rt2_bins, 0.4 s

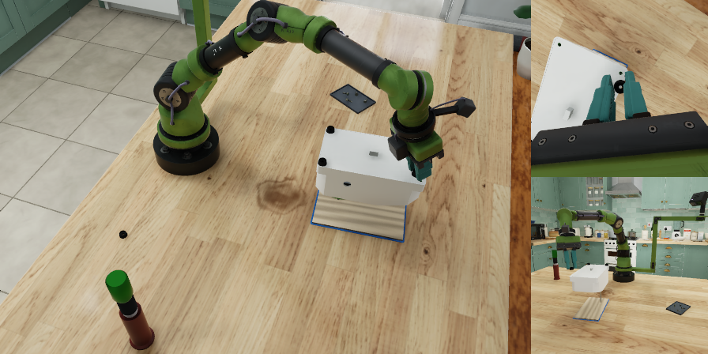R 563 -97 237, 26 23 -94, 64 -76 -1, 17. Camera 497 -789 904, -22 63 -74, 94 34 0

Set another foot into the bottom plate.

0 136 135 112 128 128 128 225
